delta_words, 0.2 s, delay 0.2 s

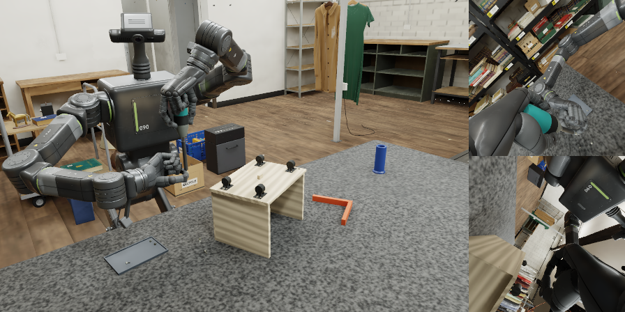R -136 386 899, 98 8 20, -20 -4 98, 0, tips 18 39 106, 20 52 107, 7 44 66, -10 42 59, -22 41 54. L -149 237 889, 1 100 0, 88 0 48, 29, tips 15 -20 124, 23 -64 126, 6 -64 125, -10 -43 56, -22 -42 51. Base. Camera 600, -2 35 94, 100 4 0

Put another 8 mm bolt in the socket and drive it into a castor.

R right 0 tipaway 0t501514492i502487491m500500499r500501498l500500499 L down 1 away 5 tipaway 0 close 15t501474493i498513496m500511496r500500500l501500500 B500500500
